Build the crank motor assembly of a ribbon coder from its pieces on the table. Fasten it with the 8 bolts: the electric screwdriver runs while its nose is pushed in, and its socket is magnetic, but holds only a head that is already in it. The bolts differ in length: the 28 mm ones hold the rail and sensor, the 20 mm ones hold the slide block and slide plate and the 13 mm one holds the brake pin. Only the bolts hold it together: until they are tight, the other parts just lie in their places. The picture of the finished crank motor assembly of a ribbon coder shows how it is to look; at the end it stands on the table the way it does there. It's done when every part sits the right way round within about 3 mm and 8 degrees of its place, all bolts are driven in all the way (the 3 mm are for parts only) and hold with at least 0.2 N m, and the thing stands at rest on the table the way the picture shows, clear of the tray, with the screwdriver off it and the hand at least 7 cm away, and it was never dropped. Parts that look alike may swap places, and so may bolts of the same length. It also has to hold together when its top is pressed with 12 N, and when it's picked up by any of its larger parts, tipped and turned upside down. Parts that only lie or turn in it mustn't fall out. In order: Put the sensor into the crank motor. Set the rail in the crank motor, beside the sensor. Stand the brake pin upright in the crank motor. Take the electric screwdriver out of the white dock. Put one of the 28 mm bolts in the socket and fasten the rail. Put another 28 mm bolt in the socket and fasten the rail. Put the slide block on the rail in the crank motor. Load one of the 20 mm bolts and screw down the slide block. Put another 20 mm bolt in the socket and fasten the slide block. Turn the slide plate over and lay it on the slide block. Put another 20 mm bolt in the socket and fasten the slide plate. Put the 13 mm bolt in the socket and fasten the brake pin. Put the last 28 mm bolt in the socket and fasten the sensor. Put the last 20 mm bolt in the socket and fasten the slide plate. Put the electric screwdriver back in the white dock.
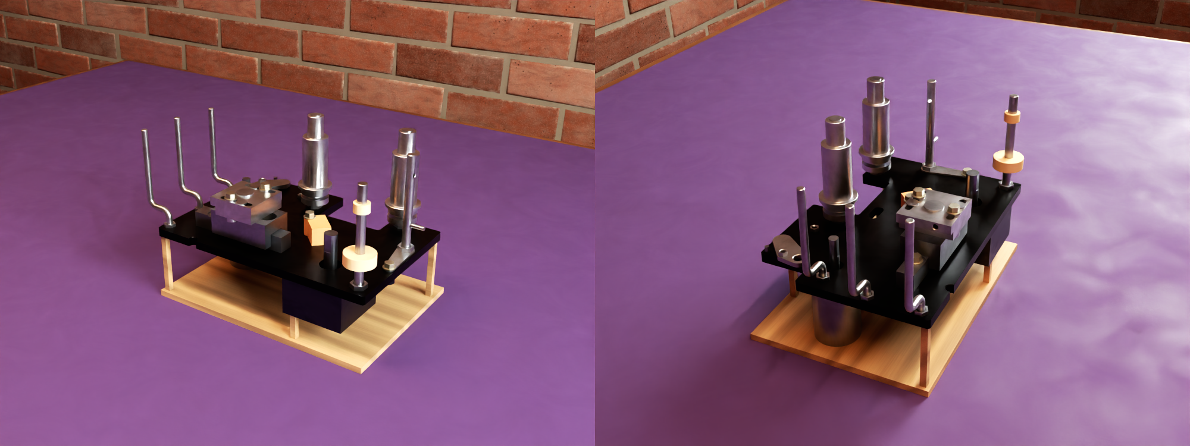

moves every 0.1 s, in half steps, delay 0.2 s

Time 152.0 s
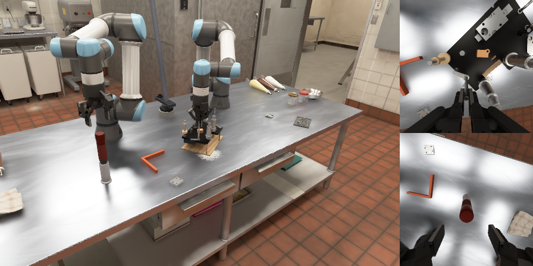C528 R410623498499600501441500420076 L510654565500600500593500536007

L500500500500524500500
L500500500500520500500
L501500502500514500500
L501500502500508500500
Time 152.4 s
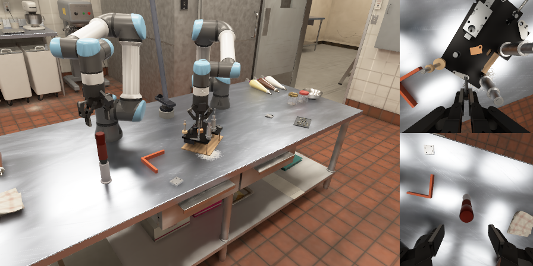C528 R410623498499600501441500420076 L510654565500600500599500517007

hold
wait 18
L502500499500498500500
L502500499500496500500
hold
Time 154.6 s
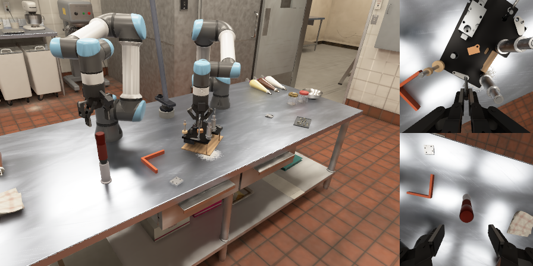C528 R410623498499600501441500420076 L510654565500600500599500514007

hold
hold
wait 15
L500500500499500498515
hold
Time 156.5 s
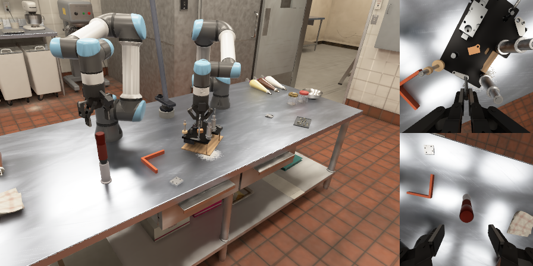C528 R410623498499600501441500420076 L510654565500600500599500515007

hold
hold
hold
hold
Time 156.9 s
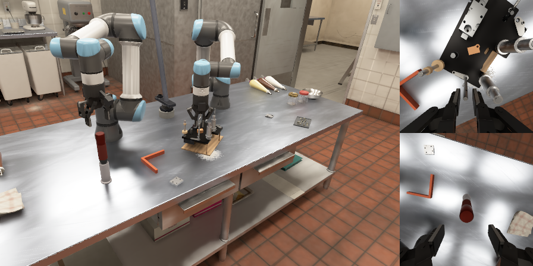C528 R410623498499600501441500420076 L510654565500600500599500515022

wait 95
R500500500500500500487
R500512500
R498530501
R498540501
R499540498
